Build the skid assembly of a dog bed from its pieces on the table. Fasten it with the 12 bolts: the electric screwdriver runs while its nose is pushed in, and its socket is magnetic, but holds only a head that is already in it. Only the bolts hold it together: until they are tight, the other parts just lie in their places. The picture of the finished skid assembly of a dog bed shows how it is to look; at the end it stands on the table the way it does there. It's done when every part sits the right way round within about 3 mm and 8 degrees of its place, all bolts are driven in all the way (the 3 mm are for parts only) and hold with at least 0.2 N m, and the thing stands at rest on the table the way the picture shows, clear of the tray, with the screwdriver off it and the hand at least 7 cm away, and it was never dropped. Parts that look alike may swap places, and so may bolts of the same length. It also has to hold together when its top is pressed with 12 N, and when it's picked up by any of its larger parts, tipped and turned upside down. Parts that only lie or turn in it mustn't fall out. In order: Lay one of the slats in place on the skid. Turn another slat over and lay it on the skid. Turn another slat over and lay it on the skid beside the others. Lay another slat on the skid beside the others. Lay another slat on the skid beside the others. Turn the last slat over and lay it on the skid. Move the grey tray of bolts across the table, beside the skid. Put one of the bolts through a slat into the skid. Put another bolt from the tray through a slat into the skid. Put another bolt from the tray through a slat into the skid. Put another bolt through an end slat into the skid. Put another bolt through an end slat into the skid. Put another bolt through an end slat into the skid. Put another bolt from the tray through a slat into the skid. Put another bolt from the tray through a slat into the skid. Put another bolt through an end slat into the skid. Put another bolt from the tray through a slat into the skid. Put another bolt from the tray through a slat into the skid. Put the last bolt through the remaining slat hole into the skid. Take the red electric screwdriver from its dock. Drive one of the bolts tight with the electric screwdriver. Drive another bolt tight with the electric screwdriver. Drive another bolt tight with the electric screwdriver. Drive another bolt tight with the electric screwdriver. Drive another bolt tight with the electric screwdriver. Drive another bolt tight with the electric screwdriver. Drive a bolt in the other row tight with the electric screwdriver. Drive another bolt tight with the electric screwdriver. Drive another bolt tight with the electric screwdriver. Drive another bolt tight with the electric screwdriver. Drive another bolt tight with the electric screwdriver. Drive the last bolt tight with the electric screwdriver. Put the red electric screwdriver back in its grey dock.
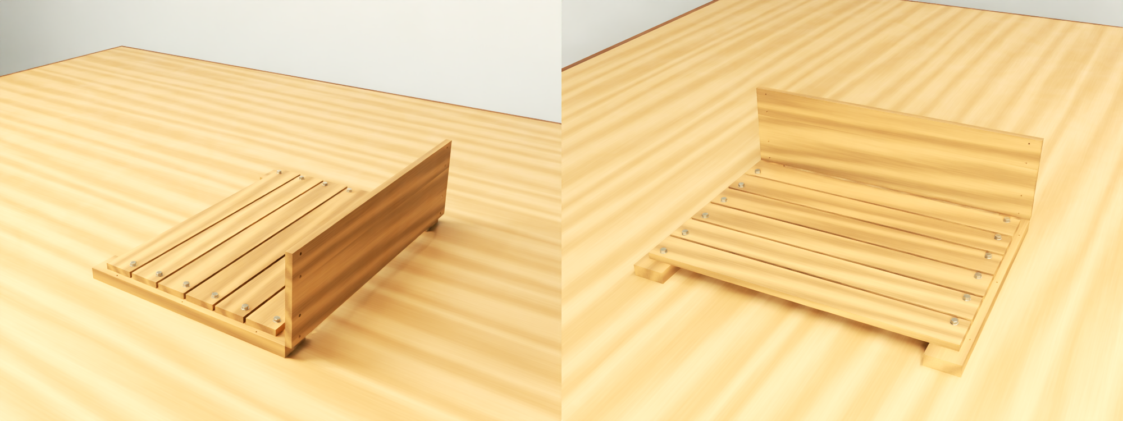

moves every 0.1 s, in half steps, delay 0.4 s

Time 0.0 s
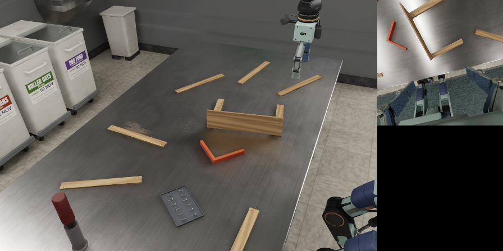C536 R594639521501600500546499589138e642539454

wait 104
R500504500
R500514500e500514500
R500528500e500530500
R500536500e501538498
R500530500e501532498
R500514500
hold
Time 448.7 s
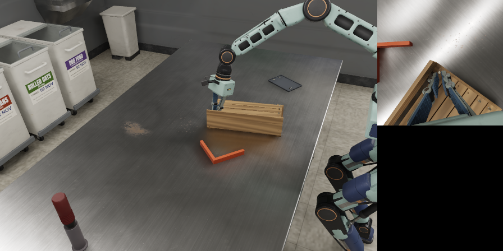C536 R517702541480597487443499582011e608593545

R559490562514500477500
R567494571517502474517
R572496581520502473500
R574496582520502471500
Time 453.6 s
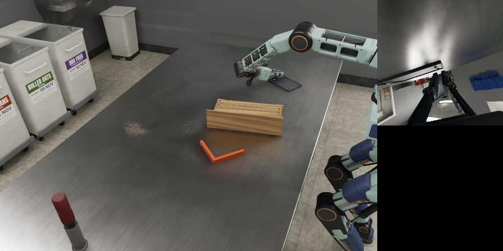C536 R606705636576539552447491584011e604623555

R500508500
R499506502
hold
hold
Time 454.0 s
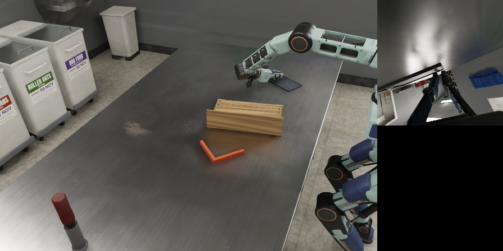C536 R606707636576538553447487584011e604624554

R499502502499500502496
hold
hold
R501502498498500499497
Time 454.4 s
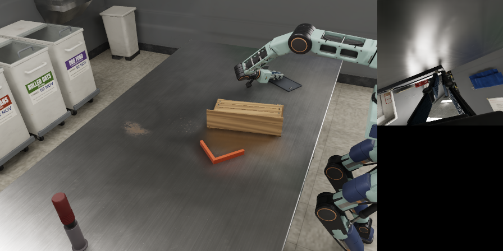C536 R606707636576538553447487584011e604625554

hold
hold
hold
R501502496
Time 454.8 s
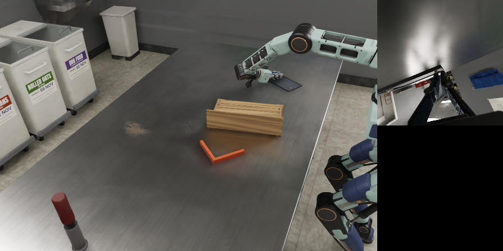C536 R606707637576539553447487584006e604624554

R504502493
R505502491
R505502491
R504502493
R503502497500500500505
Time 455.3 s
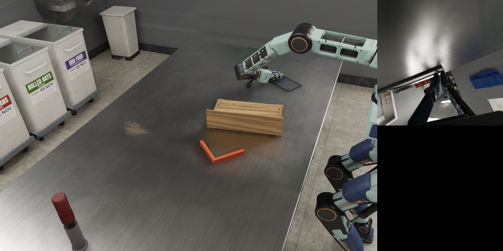C536 R606707636576539553447488584006e604624554

hold
R500500500
R500496500494500498500
R499490502489500494500
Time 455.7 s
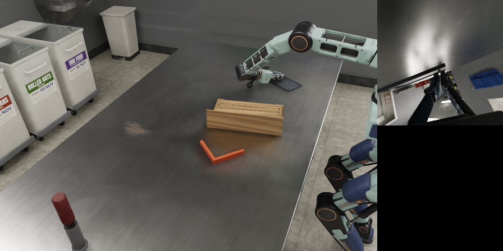C536 R607707635575539553447488584006e603622553

R499488504486502491500
R499490502486502491517
R499494502491500495500
hold
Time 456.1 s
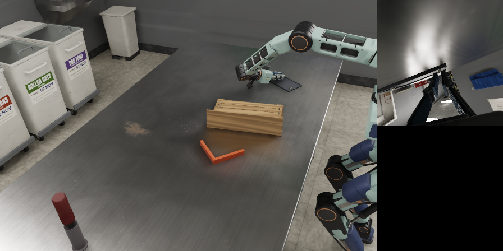C536 R607707635576539552447491584011e604622554

hold
hold
hold
hold
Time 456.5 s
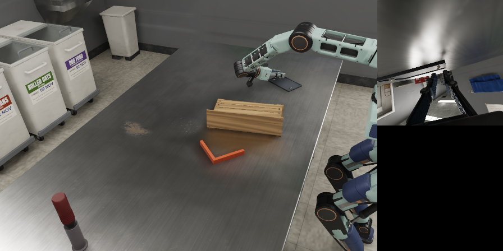C536 R607705635578539549447500585028e605624556

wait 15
R500500500500500500483
R500500500500502500500
R498502499500506500500
R498504499
R500506500
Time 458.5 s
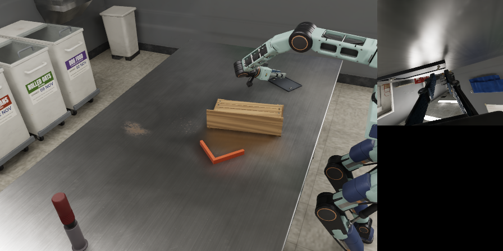C536 R607705635578539549447500585028e605624556

R502508501
R500510500
R500510500
R500508500
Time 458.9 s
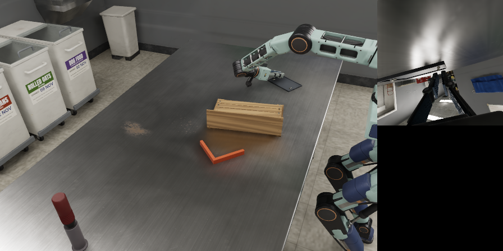C536 R606705635579539547449500586011e605626556

R499504502500502500500
R499502502502502501494
R500502500502500501489
R500502500500498500500
